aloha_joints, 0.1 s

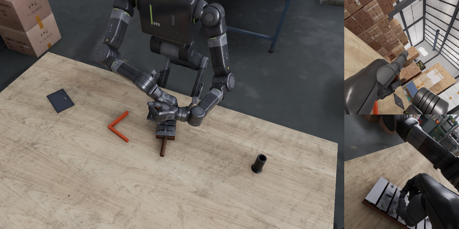R joints 56 1 -69 80 73 -71 -40, 375 159 56, 0 0 -100, -28 96 0, 0, tips 17 39 106, 20 50 107, 6 44 65, -10 43 57, -22 41 52. L joints 21 25 -12 87 125 -56 7, 488 109 223, -25 -95 18, -97 23 -10, 0, tips 69 -94 79, 22 -33 69, 5 -29 61, -12 -28 58, -29 -50 72. Torso joints 283. Base. Camera 1167 517 1083, -58 -25 -77, -40 91 1
[0.373, 0.434, -0.208, 1.526, 2.173, -0.973, 0.117, 0.00, 0.069, -0.094, 0.079, 0.022, -0.033, 0.069, 0.005, -0.029, 0.061, -0.012, -0.028, 0.058, -0.029, -0.050, 0.072, 0.984, 0.024, -1.205, 1.399, 1.282, -1.231, -0.702, 0.00, 0.017, 0.039, 0.106, 0.020, 0.050, 0.107, 0.006, 0.044, 0.065, -0.010, 0.043, 0.057, -0.022, 0.041, 0.052, 0.283, 0.000, 0.000, 0.000]

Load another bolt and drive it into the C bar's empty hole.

[0.377, 0.432, -0.213, 1.523, 2.167, -0.970, 0.117, 0.00, 0.064, -0.096, 0.080, 0.022, -0.035, 0.064, 0.005, -0.033, 0.058, -0.012, -0.030, 0.054, -0.029, -0.050, 0.072, 0.984, 0.024, -1.205, 1.399, 1.282, -1.231, -0.702, 0.00, 0.018, 0.042, 0.104, 0.021, 0.047, 0.105, 0.006, 0.045, 0.065, -0.010, 0.042, 0.057, -0.021, 0.040, 0.053, 0.283, 0.000, 0.000, 0.000]
